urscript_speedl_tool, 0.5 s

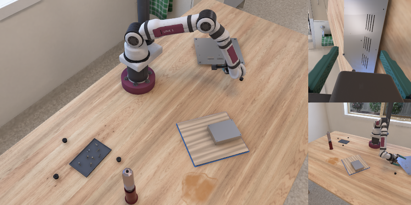R 371 926 1059, 0 47 88, 0 88 -47, 80. Camera 986, 1 77 63, 100 -1 0

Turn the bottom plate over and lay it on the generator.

speedl(in_tool([-0.001, 0.000, 0.018, 0.00, 0.00, 0.00]), a=5)
rq_move(0)
